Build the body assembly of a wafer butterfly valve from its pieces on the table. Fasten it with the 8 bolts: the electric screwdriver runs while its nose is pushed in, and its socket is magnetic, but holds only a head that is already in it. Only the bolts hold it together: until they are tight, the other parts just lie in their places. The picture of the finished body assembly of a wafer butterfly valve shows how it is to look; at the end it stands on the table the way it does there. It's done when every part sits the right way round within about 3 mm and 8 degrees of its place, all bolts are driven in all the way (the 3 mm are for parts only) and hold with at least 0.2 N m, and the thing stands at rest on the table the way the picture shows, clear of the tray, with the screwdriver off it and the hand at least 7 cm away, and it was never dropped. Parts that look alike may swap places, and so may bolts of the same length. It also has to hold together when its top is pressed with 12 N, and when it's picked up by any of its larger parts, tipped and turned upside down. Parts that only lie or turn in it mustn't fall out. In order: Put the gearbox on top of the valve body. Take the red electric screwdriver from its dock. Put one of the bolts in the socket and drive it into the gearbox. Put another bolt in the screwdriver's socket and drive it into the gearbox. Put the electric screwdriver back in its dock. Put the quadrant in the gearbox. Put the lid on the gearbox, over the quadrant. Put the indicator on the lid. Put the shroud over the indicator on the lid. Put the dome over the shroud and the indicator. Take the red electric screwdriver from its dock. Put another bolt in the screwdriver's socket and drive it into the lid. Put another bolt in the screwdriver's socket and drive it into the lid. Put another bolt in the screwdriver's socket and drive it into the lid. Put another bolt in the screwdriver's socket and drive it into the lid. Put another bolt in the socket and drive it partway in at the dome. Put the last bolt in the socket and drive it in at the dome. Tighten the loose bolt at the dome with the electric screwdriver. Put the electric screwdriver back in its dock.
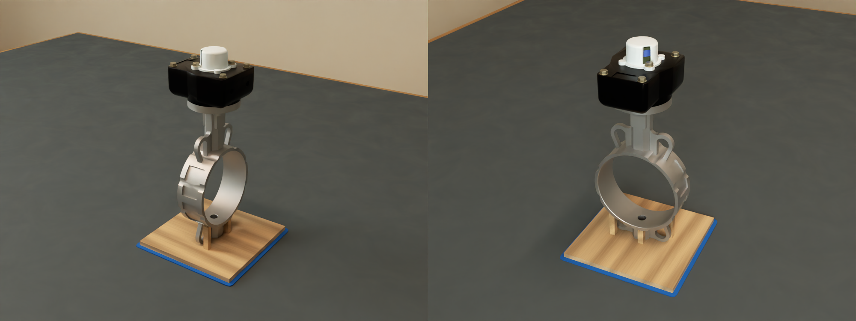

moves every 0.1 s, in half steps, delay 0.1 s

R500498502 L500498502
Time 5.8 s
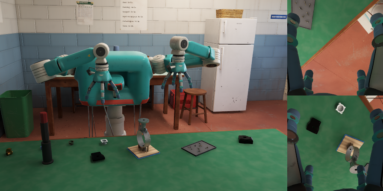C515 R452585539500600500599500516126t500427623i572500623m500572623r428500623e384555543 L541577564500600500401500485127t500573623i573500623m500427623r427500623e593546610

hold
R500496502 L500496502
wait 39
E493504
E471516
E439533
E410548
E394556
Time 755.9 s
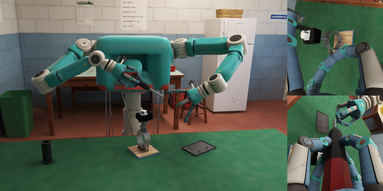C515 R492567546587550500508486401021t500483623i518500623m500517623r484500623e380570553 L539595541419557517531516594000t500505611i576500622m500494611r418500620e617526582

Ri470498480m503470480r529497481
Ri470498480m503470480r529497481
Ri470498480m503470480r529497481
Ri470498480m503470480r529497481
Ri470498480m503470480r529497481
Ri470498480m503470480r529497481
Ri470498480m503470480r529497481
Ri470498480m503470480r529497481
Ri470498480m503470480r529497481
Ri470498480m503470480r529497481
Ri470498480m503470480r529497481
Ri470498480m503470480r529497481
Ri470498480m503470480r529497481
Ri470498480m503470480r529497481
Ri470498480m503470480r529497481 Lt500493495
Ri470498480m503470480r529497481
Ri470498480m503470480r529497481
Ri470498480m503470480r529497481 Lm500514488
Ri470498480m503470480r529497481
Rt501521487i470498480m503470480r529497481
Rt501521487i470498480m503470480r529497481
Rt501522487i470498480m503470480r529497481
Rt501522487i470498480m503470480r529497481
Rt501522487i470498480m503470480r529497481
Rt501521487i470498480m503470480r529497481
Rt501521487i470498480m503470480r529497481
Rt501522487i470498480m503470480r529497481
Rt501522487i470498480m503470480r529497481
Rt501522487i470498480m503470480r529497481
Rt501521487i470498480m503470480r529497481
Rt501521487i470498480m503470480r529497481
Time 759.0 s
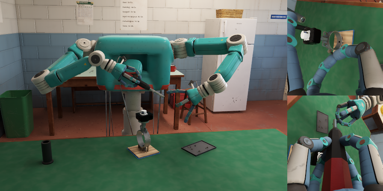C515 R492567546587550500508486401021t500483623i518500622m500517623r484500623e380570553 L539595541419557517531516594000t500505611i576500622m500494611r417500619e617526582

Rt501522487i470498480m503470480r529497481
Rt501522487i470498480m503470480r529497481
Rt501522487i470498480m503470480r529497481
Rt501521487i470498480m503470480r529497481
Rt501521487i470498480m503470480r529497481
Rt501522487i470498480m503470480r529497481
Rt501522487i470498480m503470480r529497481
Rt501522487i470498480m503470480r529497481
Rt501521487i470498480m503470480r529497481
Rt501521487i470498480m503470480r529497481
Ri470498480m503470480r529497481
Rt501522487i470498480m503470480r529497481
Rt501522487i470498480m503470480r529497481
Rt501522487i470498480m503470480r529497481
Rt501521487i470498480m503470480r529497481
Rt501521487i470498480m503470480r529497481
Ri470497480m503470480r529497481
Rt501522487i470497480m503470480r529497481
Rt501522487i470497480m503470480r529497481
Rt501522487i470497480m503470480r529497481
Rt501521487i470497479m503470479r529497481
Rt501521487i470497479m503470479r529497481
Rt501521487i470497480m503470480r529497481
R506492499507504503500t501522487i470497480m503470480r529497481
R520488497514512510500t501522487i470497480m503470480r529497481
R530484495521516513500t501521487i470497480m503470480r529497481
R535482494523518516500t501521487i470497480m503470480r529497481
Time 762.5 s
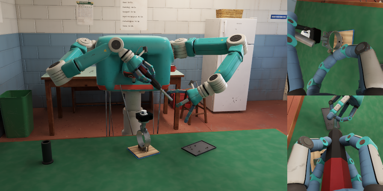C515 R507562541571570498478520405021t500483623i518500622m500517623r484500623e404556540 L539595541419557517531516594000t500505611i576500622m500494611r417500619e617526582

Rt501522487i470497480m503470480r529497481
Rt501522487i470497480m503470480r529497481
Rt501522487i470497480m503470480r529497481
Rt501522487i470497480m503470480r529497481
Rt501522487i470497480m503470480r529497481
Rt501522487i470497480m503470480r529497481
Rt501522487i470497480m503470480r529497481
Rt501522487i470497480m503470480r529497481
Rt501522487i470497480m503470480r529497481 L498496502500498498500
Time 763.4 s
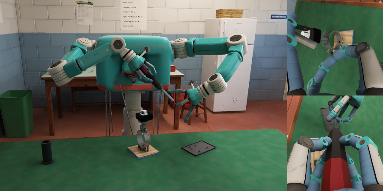C515 R508563542571571497477519405021t500483623i518500622m500517623r484500623e405556540 L539595541419557517531516594000t500505611i576500622m500494611r417500619e617526582

Rt501522487i470497480m503470480r529497481
Rt501522487i470497480m503470480r529497481 L500496502500500500500
Rt501522487i470497480m503470480r529497481
Rt501522487i470497480m503470480r529497481
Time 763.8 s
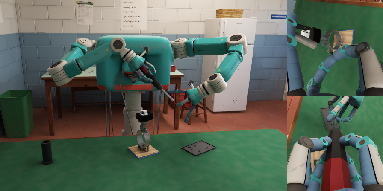C515 R508563542571571497477519405021t500483623i518500622m500517623r484500623e405556540 L539595541420557517531516594000t500505611i576500622m500494611r417500619e617526582

Rt501522487i470497480m503470480r529497481
Rt501522487i470497480m503470480r529497481
Rt501522487i470497480m503470480r529497481
Rt501522487i470497480m503470480r529497481
Rt501522487i470497480m503470480r529497481
Rt501522487i470497480m503470480r529497481
Rt501522487i470497480m503470480r529497481
Rt501522487i470497480m503470480r529497481
Rt501522487i470497480m503470479r529497481
Rt501522487i470497480m503470479r529497481
Rt501522487i470497480m503470480r529497481
Rt501522487i470497480m503470480r529497481
Rt501522487i470497480m503470480r529497481
Rt501522487i470497480m503470479r529497481
Rt501522487i470497480m503470479r529497481
Rt501522487i470497480m503470480r529497481
Rt501522487i470497480m503470480r529497481
Rt501522487i470497480m503470480r529497481
Rt501522487i470497480m503470479r529497481
Rt501522487i470497480m503470479r529497481 L496492503
Rt501522487i470497480m503470479r529497481 L494488503
Rt501522487i470497480m503470480r529497481 L492488501
Rt501521487i470497480m503470480r529497481 L492488501
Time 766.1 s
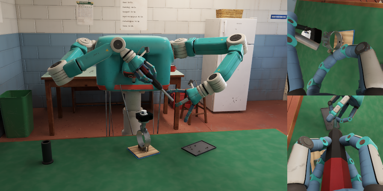C515 R508563542571571497477519405021t500483623i518500622m500517623r484500623e405556540 L538594541420557517531516594000t500505611i576500622m500494611r417500619e617525582

Rt501522487i470497480m503470479r529497481 L492488501
Rt501522487i470497480m503470480r529497481 L494488501
Rt501522487i470497480m503470480r529497481 L496490501
Rt501522487i470497480m503470479r529497481 L496492503
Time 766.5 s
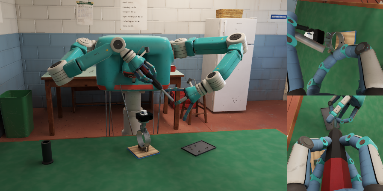C515 R508563542571571497477519405021t500483623i518500622m500517623r484500623e405556540 L537593541420557517531516594000t500505611i576500622m500494611r417500619e617525582

Rt501522487i470497480m503470479r529497481 L496492503
Rt501521487i470497480m503470479r529497481
Rt501521487i470497480m503470479r529497481 L498494502
Rt501522487i470497480m503470480r529497481 L498494502
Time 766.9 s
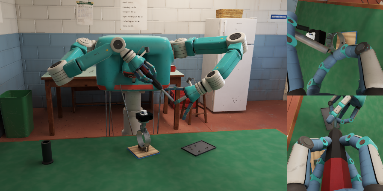C515 R508563542571571497477519405021t500483623i518500622m500517623r484500623e405556540 L536592541420557517531516594000t500505611i576500622m500494611r417500619e616524582

Rt501522487i470497480m503470480r529497481
Rt501522487i470497480m503470479r529497481 L498494500
Rt501521487i470497480m503470479r529497481 L500496502
Rt501521487i470497480m503470479r529497481
Rt501521487i470497480m503470479r529497481
Rt501522487i470497480m503470480r529497481
Rt501522487i470497480m503470480r529497481
Rt501522487i470497480m503470479r529497481
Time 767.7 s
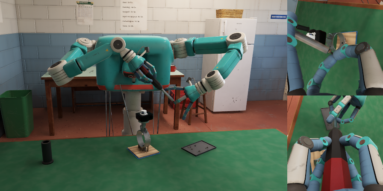C515 R508563542571571497477519405021t500483623i518500622m500517623r484500623e405556540 L536592541420557517531516594000t500505611i576500622m500494611r417500619e616524582

Rt501521487i470497480m503470479r529497481
Rt501521487i470497480m503470479r529497481
Rt501521487i470497480m503470479r529497481
Rt501522487i470497480m503470480r529497481
Rt501522487i470497480m503470480r529497481
Rt501522487i470497480m503470479r529497481
Rt501521487i470497480m503470479r529497481
Rt501521487i470497480m503470479r529497481
Rt501522487i470497480m503470479r529497481
Rt501522487i470497480m503470480r529497481
Rt501522487i470497480m503470479r529497481
Rt501521487i470497480m503470479r529497481
Rt501521487i470497480m503470479r529497481
Rt501521487i470497480m503470479r529497481
Rt501522487i470497480m503470480r529497481
Rt501522487i470497480m503470480r529497481
Rt501522487i470497480m503470479r529497481
Rt501521487i470497480m503470479r529497481
Rt501521487i470497480m503470479r529497481
Rt501521487i470497480m503470479r529497481
Rt501522487i470497480m503470480r529497481
Rt501522487i470497480m503470480r529497481
Rt501522487i470497480m503470479r529497481
Rt501521487i470497480m503470479r529497481
Rt501521487i470497480m503470479r529497481
Rt501521487i470497480m503470479r529497481 Lm500514486
Rt501522487i470497480m503470480r529497481
Rt501522487i470497480m503470480r529497481
Rt501522487i470497480m503470479r529497481 Lt500494496
Rt501521487i470497480m503470479r529497481
Rt501521487i470497480m503470479r529497481
Rt501521487i470497480m503470479r529497481
Rt501522487i470497480m503470480r529497481
Rt501522487i470497480m503470480r529497481
Rt501521487i470497480m503470479r529497481
Rt501521487i470497480m503470479r529497481
Rt501521487i470497480m503470479r529497481
Rt501522487i470497480m503470480r529497481
Rt501522487i470497480m503470480r529497481
Rt501521487i470497480m503470479r529497481 L498496500
Rt501521487i470497480m503470479r529497481 L496494501
Rt501521487i470497480m503470479r529497481
Rt501522487i470497480m503470479r529497481 L498494502
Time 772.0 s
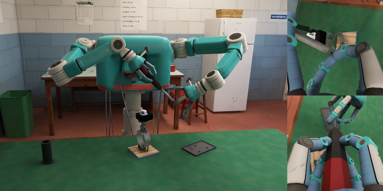C515 R508563542571571497477519405021t500483623i518500622m500517623r484500623e405556540 L536592540420557517531516594000t500505611i576500622m500494611r417500619e616524582

Rt501521487i470497480m503470479r529497481 L498494502
Rt501521487i470497480m503470479r529497481 L498492502
Ri470497480m503470480r529497481
Rt501521488i470497480m503470480r529497481 L500496502
Rt501521488i470497480m503470480r529497481 L500498502
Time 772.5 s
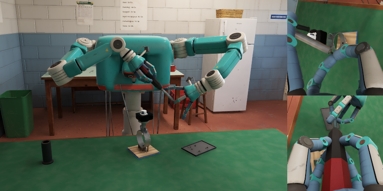C515 R508562542571570497477519405021t500483623i518500622m500517623r484500623e405556540 L536591540420557517531516594000t500505611i576500622m500494611r417500619e616524582

Rt501521487i470497480m503470479r529497481
Rt501521487i470497480m503470479r529497481
Rt501521487i470497480m503470479r529497481
Rt501521487i470497480m503470479r529497481
Rt501521487i470497480m503470479r529497480
Rt501521487i470497480m503470479r529497480
Rt501521487i470497480m503470479r529497481
Rt501521487i470497480m503470479r529497481
Rt501521487i470497480m503470479r529497481
Rt501521487i470497480m503470479r529497480
Rt501521487i470497480m503470479r529497480
Rt501521487i470497480m503470479r529497480
Rt501521487i470497480m503470479r529497481
Rt501521487i470497480m503470479r529497481
Rt501521487i470497480m503470479r529497480
Rt501521487i470497480m503470479r529497480
Rt501521487i470497480m503470479r529497480
Rt501521487i470497480m503470479r529497480
Rt501521487i470497480m503470479r529497480
Rt501521487i470497480m503470479r529497480
Rt501521487i470497480m503470479r529497480
Rt501521487i470497480m503470479r529497480
Rt501521487i470497480m503470479r529497480
Rt501521487i470497480m503470479r529497480
Rt501521487i470497480m503470479r529497480
Rt501521487i470497480m503470479r529497480
Rt501521487i470497480m503470479r529497480
Rt501521487i470497480m503470479r529497480
Rt501521487i470497480m503470479r529497480
Rt501521487i470497480m503470479r529497480
Rt501521487i470497480m503470479r529497480
Rt501521487i470497480m503470479r529497480
Rt501521487i470497480m503470479r529497480
Rt501521487i470497480m503470479r529497480
Rt501521487i470497480m503470479r529497480
Rt501521487i470497480m503470479r529497480
Rt501521487i470497480m503470479r529497480
Rt501521487i470497480m503470479r529497480
Rt501521487i470497480m503470479r529497480
Rt501521487i470497480m503470479r529497480
Rt501521487i470497480m503470479r529497480
Rt501521487i470497480m503470479r529497480
Rt501521487i470497480m503470479r529497480
Rt501521487i470497480m503470479r529497480
Rt501521487i470497480m503470479r529497480
Rt501521487i470497480m503470479r529497480
Rt501521487i470497480m503470479r529497480
Rt501521487i470497480m503470479r529497480
Rt501521487i470497480m503470479r529497480 L498496502501500496500
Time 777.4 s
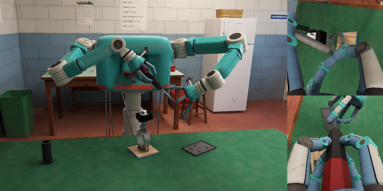C515 R508563542571571497477519405021t500483623i518500622m500517623r484500623e405556540 L536591540420557517531516594000t500505611i576500622m500494611r417500619e616524582

Rt501521487i470497480m503470479r529497480 L499496504502498489500
Rt501521487i470497480m503470479r529497480 L499494504503496483500
Rt501521488i470497480m503470479r529497481 L500494502503496481500
Rt501521488i470497480m503470479r529497481 L500494502503496483500e482464489
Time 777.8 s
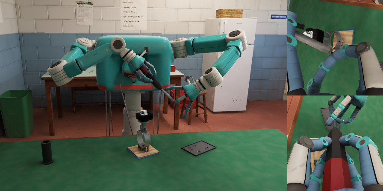C515 R508563542571571497477520405021t500483622i518500622m500517623r484500623e405556540 L536591541425564516530511595000t500505611i576500622m500494611r417500619e615521581

Rt501521487i470497480m503470479r529497480 L500494502503496483500
Rt501521487i470497480m503470479r529497480 L500494502502496487500
R498494502t501521487i470497480m503470479r529497480 L499494504501498494500e489480494
Rt501521487i470497480m503470479r529497480
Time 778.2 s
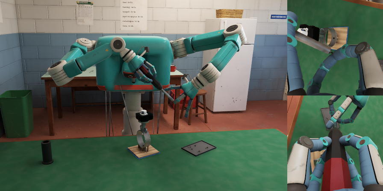C515 R508563542571571497477520405021t500483623i518500622m500517623r484500623e405556540 L536591541431571516528506596000t500505611i576500622m500494611r417500619e612513579

Rt501521487i470497480m504470479r529497480 L500496502e504508501
Rt501521487i470497480m504470479r529497480
Rt501521487i470497480m504470479r529497480
Rt501521487i470497480m504470479r529497480
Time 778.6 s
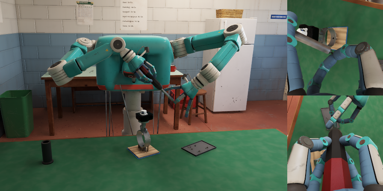C515 R508563542571571497477519405021t500483623i518500622m500517623r484500623e405556540 L536591541431571516529506596000t500505611i576500622m500494611r417500619e612514579

Rt501521487i470497480m504470479r529497480
Rt501521487i470497480m504470479r529497480
Rt501521487i470497480m504470479r529497480
Rt501521487i470497480m504470479r529497480
Rt501521487i470497480m504470479r529497480
Rt501521487i470497480m504470479r529497480
Rt501521487i470497480m504470479r529497480
Rt501521487i470497480m504470479r529497480
Rt501521487i470497480m504470479r529497480
Rt501521487i470497480m504470479r529497480
Rt501521487i470497480m504470479r529497480
Rt501521487i470497480m504470479r529497480
Rt501521487i470497480m504470479r529497480
Rt501521487i470497480m504470479r529497480
Rt501521488i470497480m504470479r529497481
Rt501521488i470497480m504470479r529497481
Rt501521487i470497480m504470479r529497480
Rt501521487i470497480m504470479r529497480
Rt501521487i470497480m504470479r529497480
Rt501521487i470497480m504470479r529497480
Rt501521487i470497480m504470479r529497480
Rt501521487i470497480m504470479r529497480
Rt501521487i470497480m504470479r529497480
Rt501521487i470497480m504470479r529497480
Rt501521487i470497480m504470479r529497480
Rt501521487i470497480m504470479r529497480
Rt501521488i470497480m504470479r529497481 Lt500493495
Rt501521488i470497480m504470479r529497481
Rt501521487i470497480m504470479r529497480
Rt501521487i470497480m504470479r529497480
Rt501521487i470497480m504470479r529497480
Rt501521487i470497480m504470479r529497480
Rt501521487i470497480m504470479r529497480
Rt501521487i470497480m504470479r529497480
Rt501521487i470497480m504470479r529497480
Rt501521488i470497480m504470479r529497481
Rt501521488i470497480m504470479r529497481
Rt501521487i470497480m504470479r529497480
Rt501521487i470497480m504470479r529497480 L498496500e493492497
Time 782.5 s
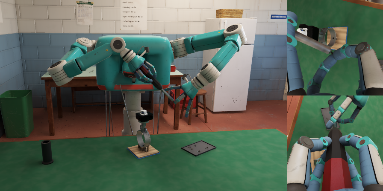C515 R508563542571571497477520405021t500483623i518500622m500517623r484500623e405556540 L536591541431571516529506596000t500505611i576500622m500494611r417500619e612514579

R500496502506506499500t501521487i470497480m504470479r529497480
R498496502514514500500t501521487i470497480m504470479r529497480
R498496502518518501500t501521487i470497480m504470479r529497480
R500496502518518501500t501521487i470497480m504470479r529497480
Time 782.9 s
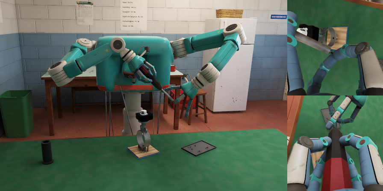C515 R508563542571570497473524407021t500483623i518500622m500517623r484500623e405557540 L536591541431571516529506596000t500505611i576500622m500494611r417500619e611513579

R500494502518518499500t501521487i470497480m504470479r529497480
R500494502518518499500t501521488i470497480m504470479r529497481
Rt501521488i470497480m504470479r529497481
R501494504498498500500t501521487i470497480m504470479r529497480
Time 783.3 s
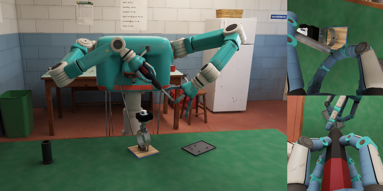C515 R508563542571571498461537416021t500483623i518500622m500517623r484500623e406558540 L536591540431571516529506596000t500505611i576500622m500494611r417500619e611513579

Rt501521487i470497480m504470479r529497480
R500496502496498501500t501521487i470497480m504470479r529497480 Lm500514487
Rt501521487i470497480m504470479r529497480
Rt501521488i470497480m504470479r529497481
